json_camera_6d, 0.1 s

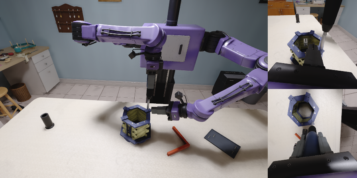R 79 -26 601, 1 83 56, 8 -56 83, 34. L 101 107 637, -88 7 47, 40 -41 82, 2. Base. Camera 620, 1 -83 -56
{"right": {"position": [0.079, -0.026, 0.601], "rotation": [-0.997, -0.036, 0.067, 0.076, -0.557, 0.827], "gripper": 0.034}, "left": {"position": [0.101, 0.107, 0.637], "rotation": [-0.252, -0.910, -0.328, 0.403, -0.407, 0.820], "gripper": 0.002}, "base": [0.000, 0.000, 0.000]}

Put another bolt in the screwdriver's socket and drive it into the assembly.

{"right": {"position": [0.078, -0.023, 0.602], "rotation": [-0.997, -0.035, 0.068, 0.076, -0.556, 0.827], "gripper": 0.025}, "left": {"position": [0.081, 0.120, 0.649], "rotation": [-0.232, -0.862, -0.451, 0.371, -0.507, 0.778], "gripper": 0.003}, "base": [0.000, 0.000, 0.000]}
